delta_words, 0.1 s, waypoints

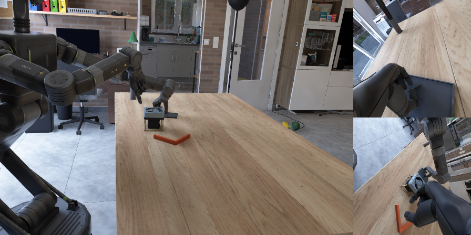R -148 332 1256, 31 95 -5, -18 11 98, 11, tips 15 29 125, 15 66 125, 6 43 74, -10 40 66, -22 39 60. L -57 529 1705, 11 99 8, 63 -1 -78, 4, tips 17 -33 107, 18 -61 108, 6 -44 74, -10 -40 66, -21 -39 60. Base. Camera 536, 2 31 95, 100 -5 0

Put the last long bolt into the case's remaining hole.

R left 1 open 1t500500500i500500500m500500500r500500500l501500500 L down 5 tipaway 0 close 1t500500500i500500500m500501500r500500500l500500499 B500500500
